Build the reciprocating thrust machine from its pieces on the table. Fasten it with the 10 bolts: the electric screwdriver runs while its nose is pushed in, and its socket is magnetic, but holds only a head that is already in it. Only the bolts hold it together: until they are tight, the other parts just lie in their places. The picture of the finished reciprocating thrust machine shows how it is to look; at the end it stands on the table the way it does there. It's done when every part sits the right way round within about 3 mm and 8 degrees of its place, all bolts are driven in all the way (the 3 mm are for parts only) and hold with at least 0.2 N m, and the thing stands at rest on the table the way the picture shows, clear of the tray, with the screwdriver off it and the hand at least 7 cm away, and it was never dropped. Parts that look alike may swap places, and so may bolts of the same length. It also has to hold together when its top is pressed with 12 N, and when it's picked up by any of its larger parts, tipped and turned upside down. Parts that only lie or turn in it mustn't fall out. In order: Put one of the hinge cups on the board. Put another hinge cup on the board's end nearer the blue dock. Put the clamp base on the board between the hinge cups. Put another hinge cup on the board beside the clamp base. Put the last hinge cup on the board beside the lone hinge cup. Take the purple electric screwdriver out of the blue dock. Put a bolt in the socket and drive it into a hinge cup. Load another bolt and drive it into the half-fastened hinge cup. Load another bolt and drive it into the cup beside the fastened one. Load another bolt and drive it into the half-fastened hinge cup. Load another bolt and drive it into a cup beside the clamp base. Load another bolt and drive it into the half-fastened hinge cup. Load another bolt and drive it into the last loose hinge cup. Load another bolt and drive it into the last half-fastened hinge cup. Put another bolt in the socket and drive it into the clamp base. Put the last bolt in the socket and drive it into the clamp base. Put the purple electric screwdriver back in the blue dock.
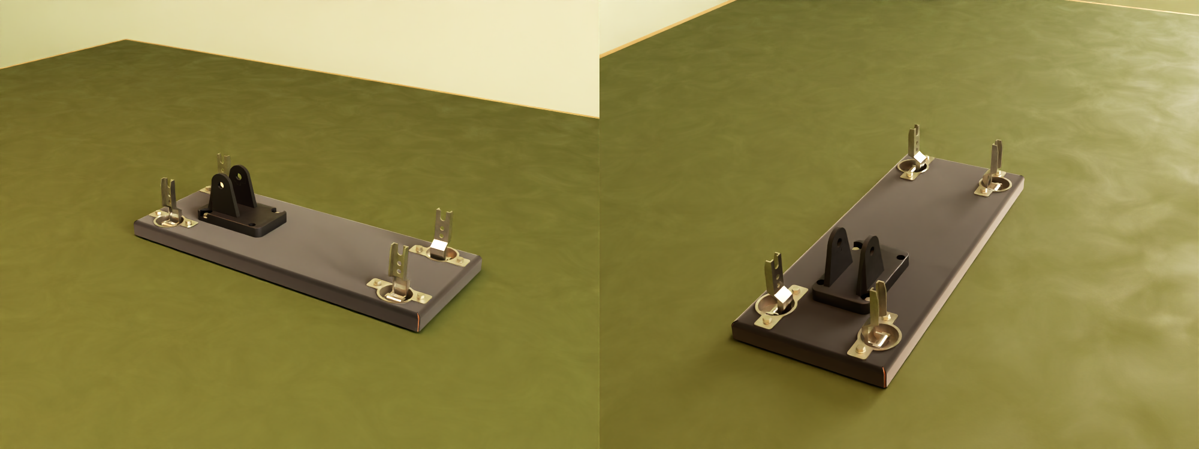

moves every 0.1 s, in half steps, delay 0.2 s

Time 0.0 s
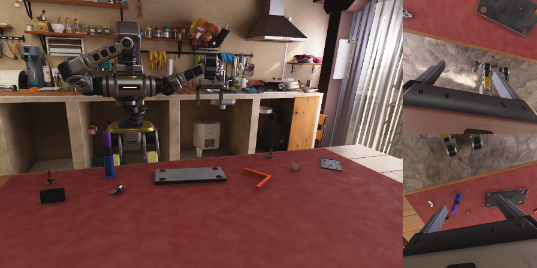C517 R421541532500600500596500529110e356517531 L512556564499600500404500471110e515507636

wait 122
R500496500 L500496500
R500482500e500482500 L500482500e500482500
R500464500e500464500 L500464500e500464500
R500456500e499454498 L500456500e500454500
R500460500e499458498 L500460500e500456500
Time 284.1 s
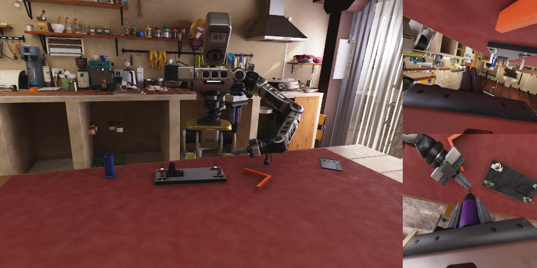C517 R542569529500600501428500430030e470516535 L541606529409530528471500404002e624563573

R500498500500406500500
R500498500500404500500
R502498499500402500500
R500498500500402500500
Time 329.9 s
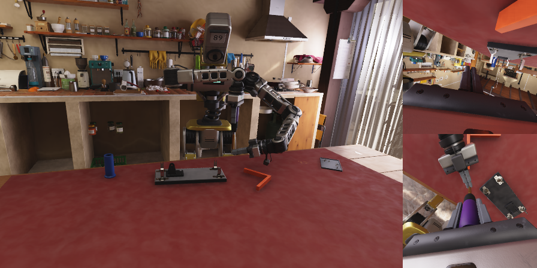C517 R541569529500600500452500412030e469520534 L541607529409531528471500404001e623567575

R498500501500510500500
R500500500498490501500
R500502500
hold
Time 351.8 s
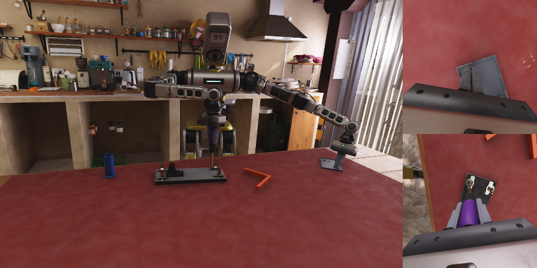C517 R516590516500600500561500421030e446533535 L674626535467591475439500579002e640552594

R500514500
R500514500
hold
R500514500
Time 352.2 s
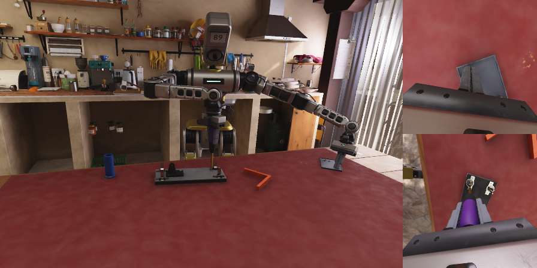C517 R516591516500600500561500421030e446534535 L674626535467591475439500579002e640552594

hold
R500514500
hold
R500514500
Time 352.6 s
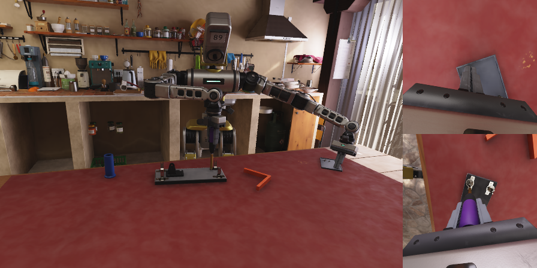C517 R516591516500600500561500421030e446534535 L674626535467591475439500579002e640552594

hold
R500514500
hold
R500514500
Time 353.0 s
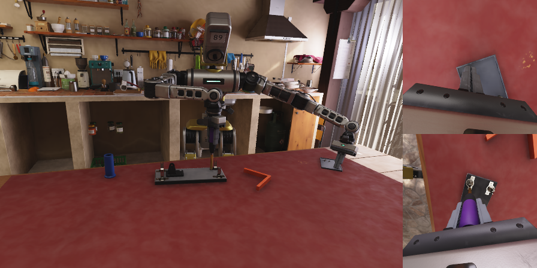C517 R516591516500600500561500421030e446534535 L674626535467591475439500579002e640552594

hold
R500514500
hold
hold
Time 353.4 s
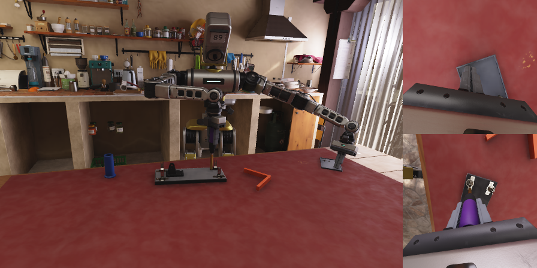C517 R516591516500600500561500421030e446534535 L674626535467591475439500579002e640552594

R500514500
hold
R500514500
hold
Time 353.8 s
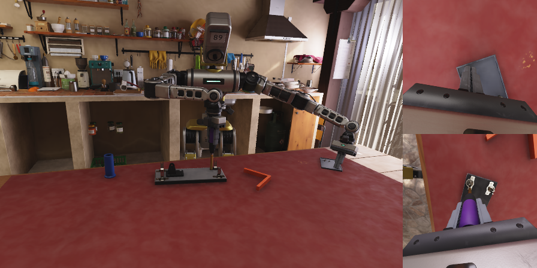C517 R516591516500600500561500421030e447534535 L674626535467591475439500579002e640552594

R500514500
hold
R500514500
hold
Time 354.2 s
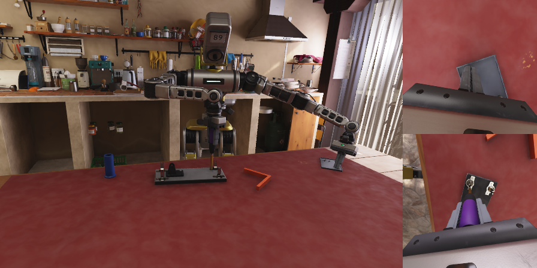C517 R516591516500600500561500421030e447534535 L674626535467591475439500579002e640552594

hold
hold
hold
hold
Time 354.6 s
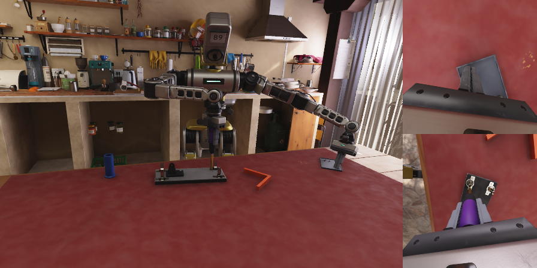C517 R516591516500600500561500421030e446534535 L674626535467591475439500579002e640552594

hold
hold
hold
hold
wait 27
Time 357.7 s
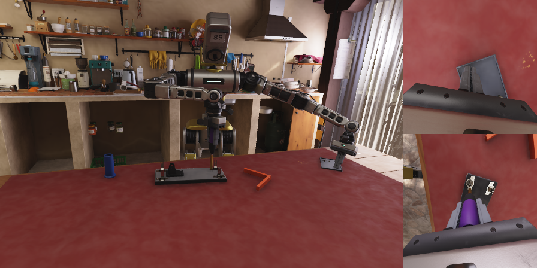C517 R516591516500600500561500421030e447534535 L674626535467591475439500579002e640552594

hold
L500500500
R500508500 L500486500
R498500501499500498500 L499468498
R494498513488500495500 L496448498501498502500
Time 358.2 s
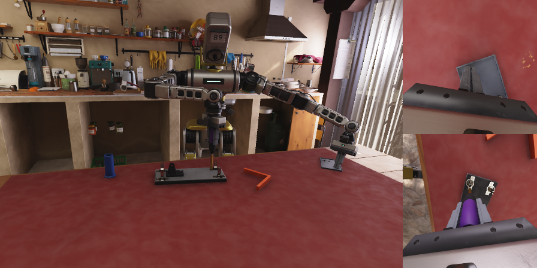C517 R516591516500600500561500421030e447534535 L674626535467591475439500579002e641552594

R488500528474500492500 L491434496502496503500
R485502534468500489500 L465436495508486509500
R483506535468500489500 L431454496517472518500
R486508536467500491500 L409476495527464522500
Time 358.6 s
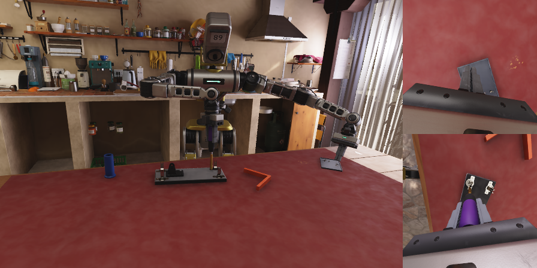C517 R514591520504599487561487422030e442533536 L672614535467591475436498577002e644546599

R488510535468500493500 L401490493530460524500
R491506524479500496500 L396496493531458526500
R497498511 L395498494532458523500
R499490505 L395496494534460522500
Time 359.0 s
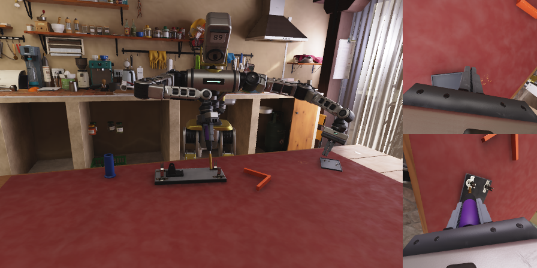C517 R512593527512592464560464428030e434535539 L652609533458589483420473554002e646540606

R500484504 L395496494535460521500
R500476504503500501500 L396496493537460520500e498506485
R499464503505500501500 L395498492538460517500
R503446501511500503500 L397494491540460516500
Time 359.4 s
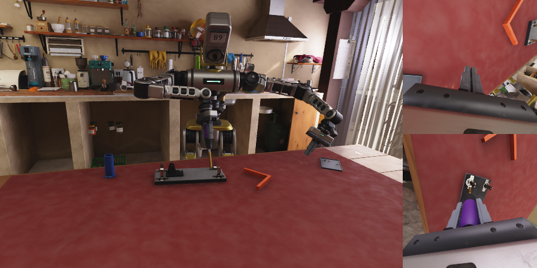C517 R511590529511592463559464428030e434534539 L629608532448585492415450518002e646540606

R507432500516500504500 L397492495541462515500
R529430506522500506500 L400494496541462515500
R554434510526500508500 L400496496542464512500
R573444510528500509500 L400496496544464511500
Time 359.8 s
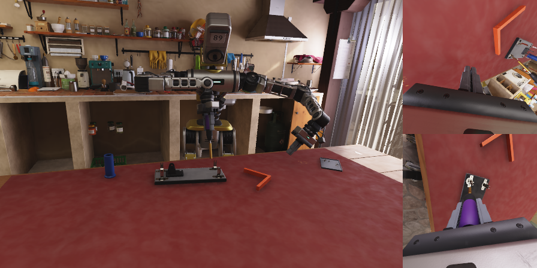C517 R512578529509596473560473425030e435528538 L607607531440580501422442478002e645544601

R581454508528500509500 L400496496544464511500
R575468505523500507500 L400496496544466509500
R564478502516500504500 L402494495546468508500
R548492500510500501500 L401492493548468507500
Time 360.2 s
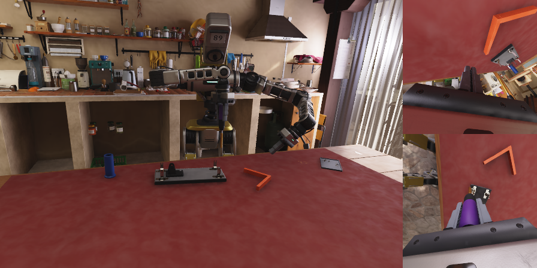C517 R528567531502600494561494421030e453522534 L585606530432573509438450440002e642550594

R535504496 L398492492547468505500
R519508496 L397494495549470504500e465522451
L400494496549472504500
L415500497539478503500
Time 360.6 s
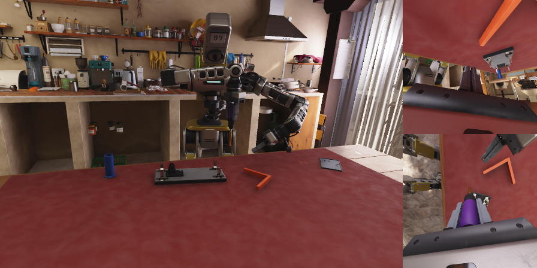C517 R538566531500600500561500421030e466521534 L563604529426565518456475414002e635557584

L431506501528484500500
L451510503516492500500
L466514506507496500500
L482512506
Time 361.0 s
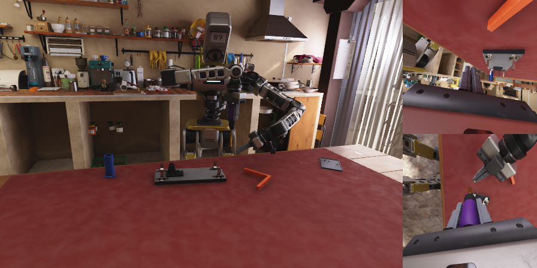C517 R538566530500600500561500421030e467521534 L545605529423559524470499405002e628561576

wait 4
R500498500
hold
hold
hold
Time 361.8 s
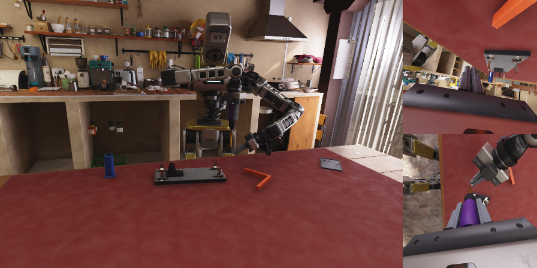C517 R538566530500600500561500421030e467521534 L542607529423558524471500404002e626563574

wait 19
R502500499
R509506499
R515510498
R514510496
R510508497
R506508499
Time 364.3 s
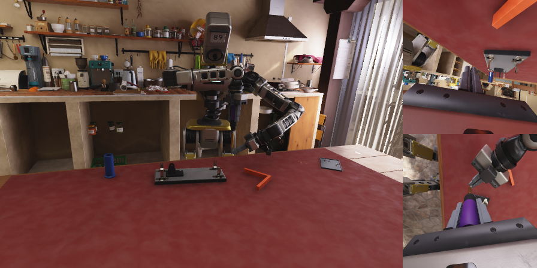C517 R540568530500600500561500421030e468521534 L542607529423558524471500404002e626563574

R502508499500510500500
R500504500500548500500
R500502500500584500500
R500502500500600500500
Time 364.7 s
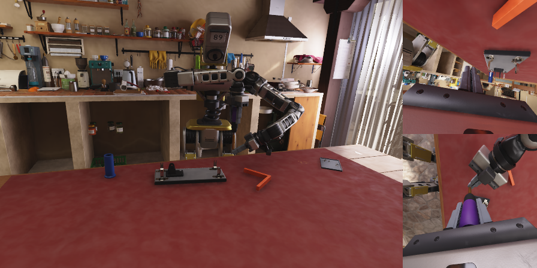C517 R541570530500600500555500417030e470522534 L542607529423559524471500404002e626563575

R500502500500604500500
R500502500500604500500
R500502500500604500500
R500502500500604500500
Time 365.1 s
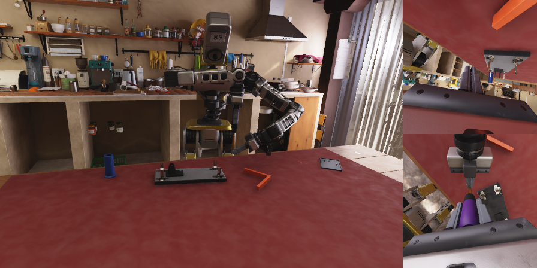C517 R542570530500600500484500401030e470522534 L542607529423559524471501404001e626563575

R500502500500592500500
R500502500500546500500
R500502500500500500500
hold
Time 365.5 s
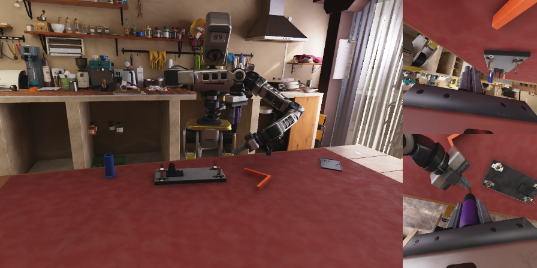C517 R542570529500600501424500435030e470521534 L542607529423559524471501404002e626563574

hold
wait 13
R501496502
R501492502499482498500
R501492502499444498500
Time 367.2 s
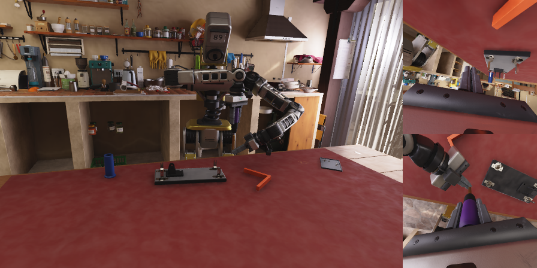C517 R542570529500600501427500432030e470521534 L542607529423559524471500404002e626563574

R500496500500414500500
R499498498500404500500
R500498500500404500500
R500498500500404500500
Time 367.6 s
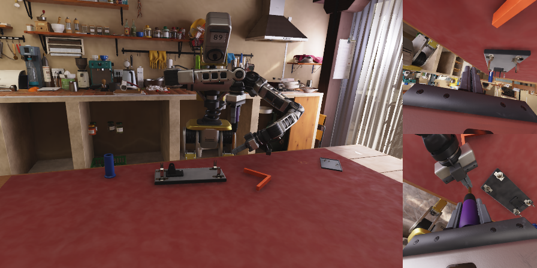C517 R542569530500600500465500406030e470521534 L542606529422558524471500404002e626563574

R500498500500404500500
R500498500500402500500
R498498501500418500500
R500502500500456500500
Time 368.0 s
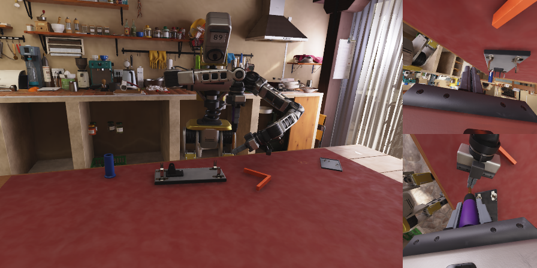C517 R541569530500600500536500407030e470522534 L542607529422558524471500404002e626563574

R500504500500504500500
R500504500500554500500
R500502500500590500500
R500502500500602500500
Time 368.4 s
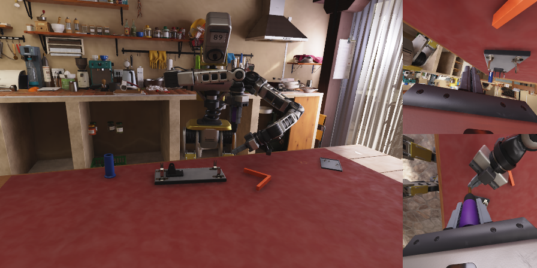C517 R541570530500600500553500415030e470522534 L542607529423559524471500404002e626563575

R500502500500604500500
R500502500500604500500
R500502500500604500500
R500502500500604500500
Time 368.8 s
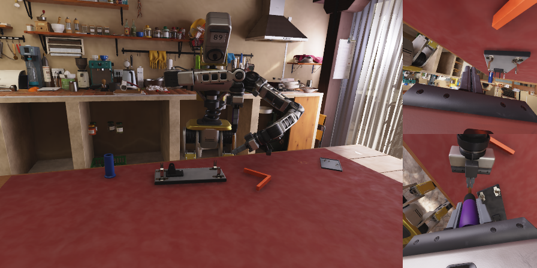C517 R541570530500600500489500401030e470522534 L542607529423559524471501404001e626563575

R500500500500584500500
R500500500500534500500
R500500500500496500500
R500500500500490500500
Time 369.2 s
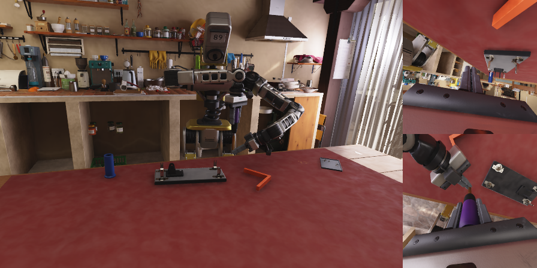C517 R541570529500600501424500435030e470521534 L542607529423559524471500404001e626563574

hold
hold
hold
hold
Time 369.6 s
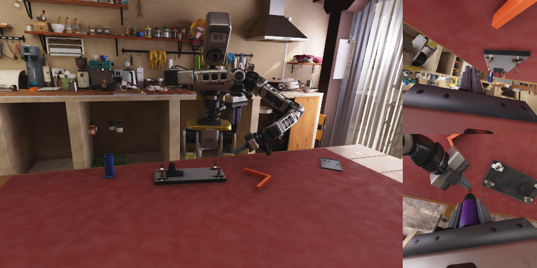C517 R541570529500600501427500432030e470521534 L542607529423559524471500404001e626563574

hold
hold
hold
hold
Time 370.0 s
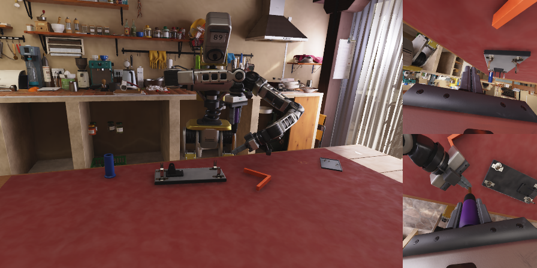C517 R541570529500600501427500431030e470521534 L542607529423559524471500404001e626563574

hold
hold
hold
hold
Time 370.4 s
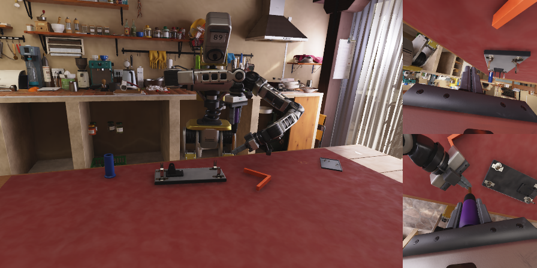C517 R541570529500600501427500431030e470521534 L542607529423559524471500404001e626563574

hold
hold
hold
hold
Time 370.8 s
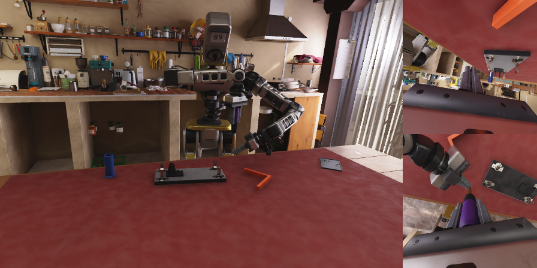C517 R541570529500600501427500431030e470521534 L542607529423559524471500404001e626563574

hold
hold
hold
hold
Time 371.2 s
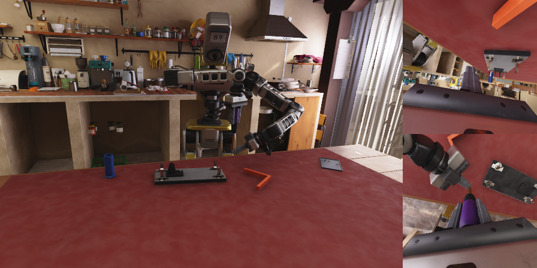C517 R541570529500600501427500431030e470521534 L542607529423559524471500404000e626563574

hold
hold
L498500501500500500514
L500500500500500500509
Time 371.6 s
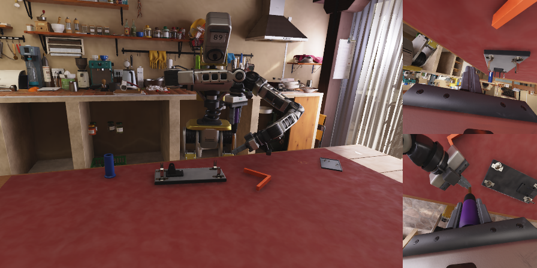C517 R541570530499600500427500431030e470521534 L542607529423559524471500404000e626563574

L500500500
hold
hold
hold
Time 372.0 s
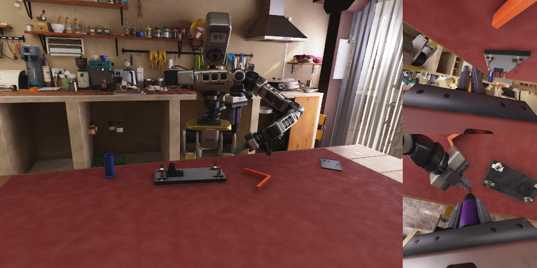C517 R541571529500600501427500431030e470521534 L542607529423559524471500404008e626563574

hold
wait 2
R497488499500498500500 L512494497
R491478496500494500500 L531488493
R470482485500482500500 L555488491497500495500
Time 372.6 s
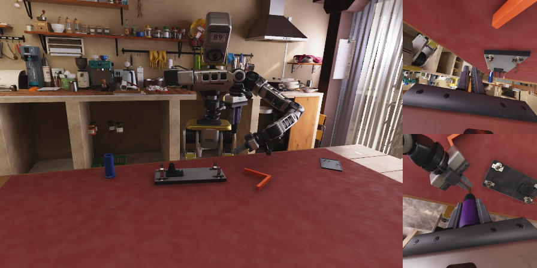C517 R541570529500600501427500431030e470521534 L542607529423559524471501404008e626563574

R444494472498468501500 L578494494493500488500
R426502460500458500500 L592500502491502480500
R420504454500454500500 L598506510489502474500
R417506453500452500500 L603508514488502472500
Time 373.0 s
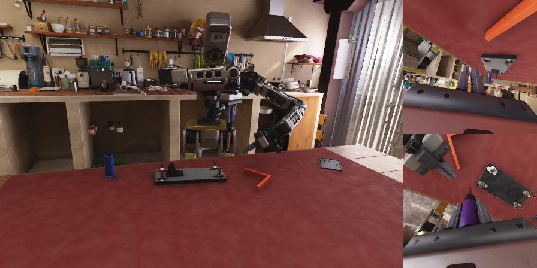C517 R533568525500600500441500420030e463520534 L556605528426564522471499404008e630559578

R415506454500452500500 L606510515488502472500
R413504454500452500500 L607510516488502472500
R413504454501452502500 L604508516488502472500
R415506454501452502500 L603508514488502472500
